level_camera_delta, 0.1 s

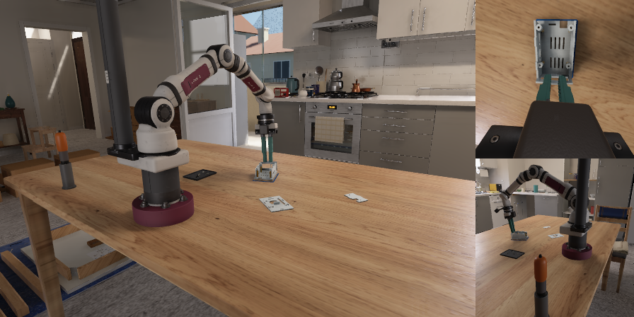R 109 312 1195, 3 99 -13, -93 8 36, 12. Camera 372, -1 25 97, 100 3 0

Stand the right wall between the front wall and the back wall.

R498501500502501500493
